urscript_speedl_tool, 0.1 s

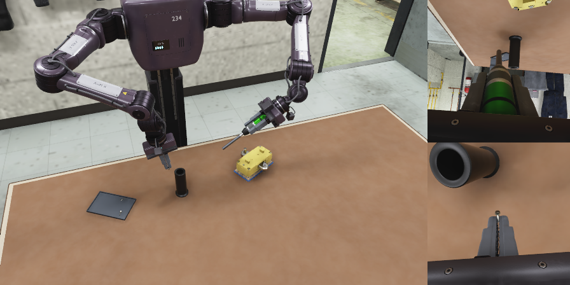R -179 890 915, 18 98 2, -94 17 -30, 2. L 127 784 998, -80 55 -25, 30 1 -95, 29. Base. Camera 1736, -1 65 76, 100 1 0

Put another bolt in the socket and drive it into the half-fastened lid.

speedl(in_tool([0.015, -0.128, 0.014, 0.07, 0.01, -1.45]), a=5) # right
rq_move(255) # right
speedl(in_tool([0.022, -0.014, 0.009, -0.01, -0.28, 0.02]), a=5) # left
rq_move(255) # left
set_base([0.000, 0.000, 0.00])
